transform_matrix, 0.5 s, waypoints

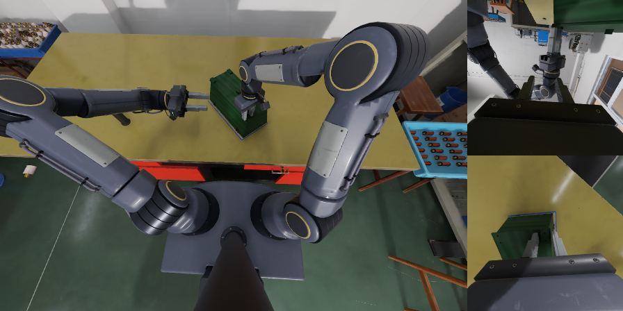R 460 -36 913, 0 0 -100, -63 78 0, 27. L 430 129 1017, 0 -100 -1, 100 0 0, 43. Base. Camera 31 4 1469, 39 2 -92, 5 -100 0
right matrix: -0.778 -0.629 0.000 0.460 -0.629 0.778 -0.005 -0.036 0.003 -0.003 -1.000 0.913; gripper: 0.027
left matrix: 0.002 1.000 0.002 0.430 0.011 0.002 -1.000 0.129 -1.000 0.002 -0.011 1.017; gripper: 0.043
base: 0.000 0.000 0.000

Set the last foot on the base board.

right matrix: -0.772 -0.636 -0.001 0.455 -0.636 0.772 -0.006 -0.102 0.004 -0.004 -1.000 0.936; gripper: 0.042
left matrix: 0.005 1.000 0.002 0.430 0.012 0.002 -1.000 0.130 -1.000 0.005 -0.012 1.017
base: 0.000 0.000 -0.001
